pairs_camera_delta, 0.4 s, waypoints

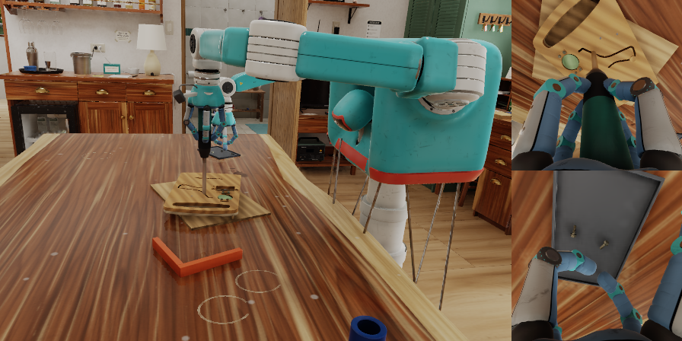R -121 -96 1511, -4 96 27, 99 0 15, 7, tips 0 -10 111, 96 0 109, 0 10 111, -92 0 112. L -122 -84 983, -7 93 36, -99 -2 -16, 21, tips 0 18 122, 17 0 122, 0 -17 122, -17 0 122. Base. Camera 1166, 5 -95 -30

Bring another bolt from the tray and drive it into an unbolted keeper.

R: position x=+0 y=+0 z=+0 thumb thumb_x=+0 thumb_y=+0 thumb_z=+0 index index_x=+0 index_y=+0 index_z=+1 middle middle_x=+0 middle_y=+0 middle_z=+0 ring ring_x=-4 ring_y=+0 ring_z=-3 | L: position x=+1 y=+6 z=+2 rotation rx=-0.1 ry=+0.0 rz=-0.1 grip=-15 thumb thumb_x=+1 thumb_y=-26 thumb_z=-17 index index_x=-34 index_y=+1 index_z=-25 middle middle_x=+5 middle_y=+34 middle_z=-25 ring ring_x=+39 ring_y=+1 ring_z=-38 | base forward=+0 left=+0 turn_left=+0.0
